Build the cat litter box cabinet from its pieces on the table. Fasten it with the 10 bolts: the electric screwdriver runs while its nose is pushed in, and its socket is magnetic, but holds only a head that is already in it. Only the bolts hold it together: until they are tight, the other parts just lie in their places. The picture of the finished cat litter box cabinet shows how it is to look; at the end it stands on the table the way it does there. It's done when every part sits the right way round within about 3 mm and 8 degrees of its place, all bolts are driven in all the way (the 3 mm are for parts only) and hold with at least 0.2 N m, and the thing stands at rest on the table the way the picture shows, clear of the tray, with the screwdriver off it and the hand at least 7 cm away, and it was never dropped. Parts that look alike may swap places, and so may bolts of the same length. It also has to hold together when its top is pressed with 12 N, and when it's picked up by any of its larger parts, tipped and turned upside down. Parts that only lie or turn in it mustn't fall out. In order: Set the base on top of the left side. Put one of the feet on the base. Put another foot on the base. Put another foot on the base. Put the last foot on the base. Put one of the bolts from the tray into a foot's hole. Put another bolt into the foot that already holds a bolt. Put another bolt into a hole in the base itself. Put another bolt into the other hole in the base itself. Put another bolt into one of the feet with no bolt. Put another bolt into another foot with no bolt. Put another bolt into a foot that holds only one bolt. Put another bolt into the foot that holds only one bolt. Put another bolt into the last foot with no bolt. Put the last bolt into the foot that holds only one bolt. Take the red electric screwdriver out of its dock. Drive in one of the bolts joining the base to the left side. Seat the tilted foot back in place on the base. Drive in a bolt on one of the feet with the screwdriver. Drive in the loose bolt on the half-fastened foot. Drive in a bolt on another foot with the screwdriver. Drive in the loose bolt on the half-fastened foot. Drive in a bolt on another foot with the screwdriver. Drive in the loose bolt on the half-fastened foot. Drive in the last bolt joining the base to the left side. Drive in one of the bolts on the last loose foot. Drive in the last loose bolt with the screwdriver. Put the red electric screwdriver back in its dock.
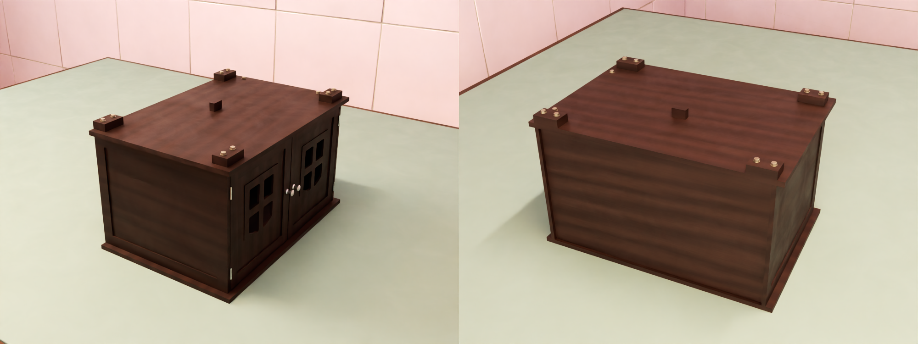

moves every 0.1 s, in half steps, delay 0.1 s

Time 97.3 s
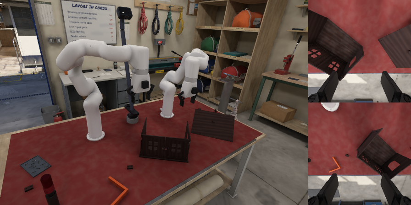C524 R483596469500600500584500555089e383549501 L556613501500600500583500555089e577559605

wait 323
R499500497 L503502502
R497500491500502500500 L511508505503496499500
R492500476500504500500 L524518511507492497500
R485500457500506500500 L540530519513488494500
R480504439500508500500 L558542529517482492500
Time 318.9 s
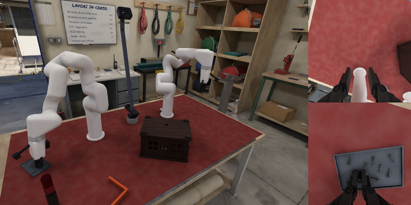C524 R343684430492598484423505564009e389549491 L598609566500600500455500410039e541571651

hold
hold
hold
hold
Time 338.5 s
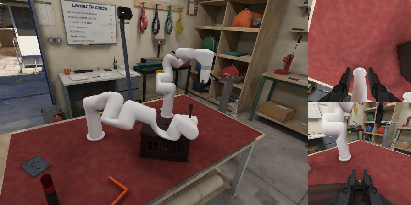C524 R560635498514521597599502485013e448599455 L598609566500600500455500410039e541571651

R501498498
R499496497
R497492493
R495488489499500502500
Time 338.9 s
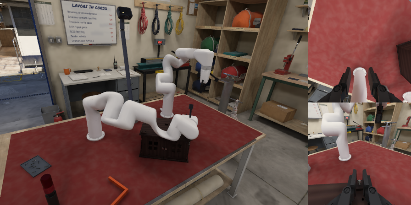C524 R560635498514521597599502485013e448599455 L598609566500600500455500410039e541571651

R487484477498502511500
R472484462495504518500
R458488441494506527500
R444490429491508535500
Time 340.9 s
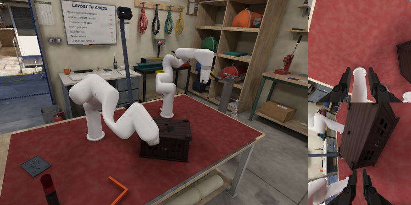C524 R496627428507565576520573435013e418572454 L598609566500600500455500410039e541571651

R406498447485526533500
R408500451486526532500
R406500454486526529500
R397500456485528531500
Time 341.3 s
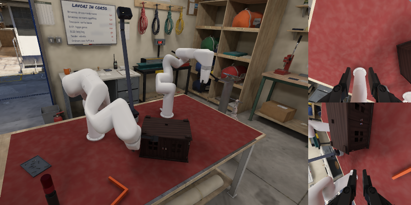C524 R476627417505573568490568427013e412566458 L598609566500600500455500410039e541571651

R393502458485530531500
R393502463485532531500
R396502469485532531500
R396498472482534527500
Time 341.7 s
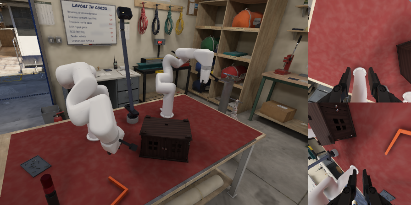C524 R454627409502581559460555426013e407560465 L598609566500600500455500410039e541571651

R396500479483532525500
R398500483483532525500
R398502488485532523500
R392502489483534522500
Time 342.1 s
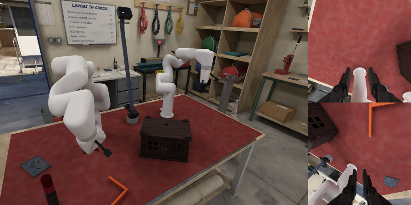C524 R433627405500587549435537434013e403554474 L598609566500600500455500410039e541571651

R389510494483536522500
R393516499481536521500
R394524504481536521500
R399530508482536519500
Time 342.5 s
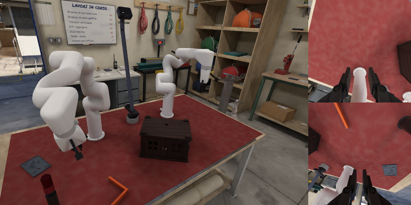C524 R413629404498592540417521448013e400551481 L598609566500600500455500410039e541571651

R407536513482534517500
R399544515480538516500
R407548517480538516500
R406554522481540514500
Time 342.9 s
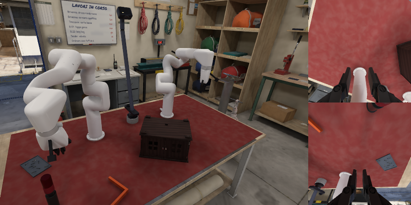C524 R390637406495596528404503473013e398548492 L598609566500600500455500410039e541571651

R411556525480538513500
R412558528478540512500
R420560531479538510500
R421558529479538510500
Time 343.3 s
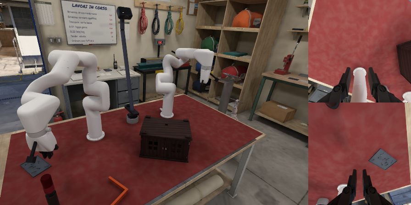C524 R372649412493598516400493502013e397547498 L598609566500600500455500410039e541571651

R421560529480538508500
R419562528478538507500
R412566531479542506500
R414564529478540505500
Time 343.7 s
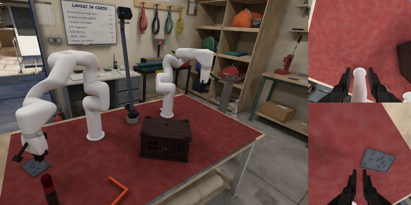C524 R355662418491599505405490531013e395547499 L598609566500600500455500410039e541571651

R420562526479538503500
R433562525482534502500
R450554517486524503500
R463542512489516502500
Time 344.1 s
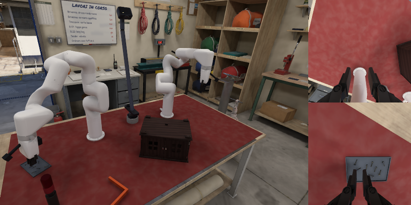C524 R339674424489599495417494555013e390549492 L598609566500600500455500410039e541571651

R480528501493508503500
R492520502497504501500
R500510500
hold
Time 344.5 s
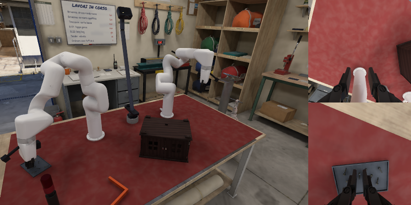C524 R335680424488599491420496560013e388550488 L598609566500600500455500410039e541571651

hold
hold
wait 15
R500500500500500500497
R500502500
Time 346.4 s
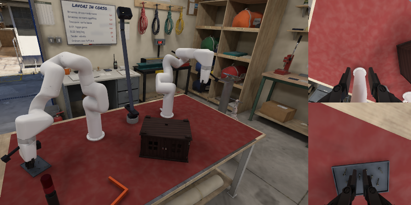C524 R336680425488599491420496560013e388550488 L598609566500600500455500410039e541571651

R498504499
R500506500
R500506500
R501508503
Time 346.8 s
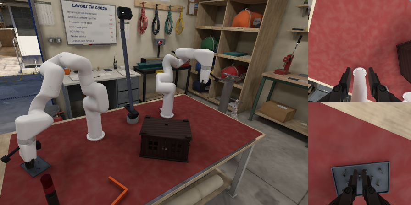C524 R335681424488599491420496560010e387550487 L598609566500600500455500410039e541571651

R499508502
R500508500
R501508498
R502508497500494500500
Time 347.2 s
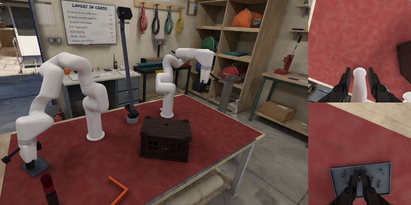C524 R335682425488599491420496560010e387551486 L598609566500600500455500410039e541571651

R502506497500486500500
R505502496500480500500
R504500498500480500500
R505500496500484500500
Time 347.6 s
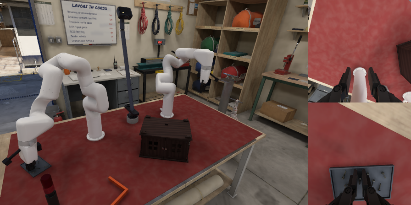C524 R336683424489599490414496552010e386551485 L598609566500600500455500410039e541571651

hold
R500502500
R499504502500502500500
hold
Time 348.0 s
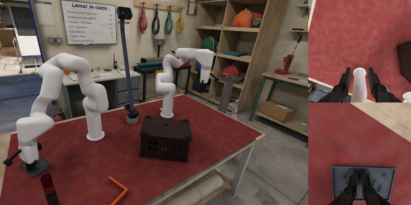C524 R336684424489599490412495547010e386551485 L598609566500600500455500410039e541571651

hold
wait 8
R500502500500500500490
hold
hold
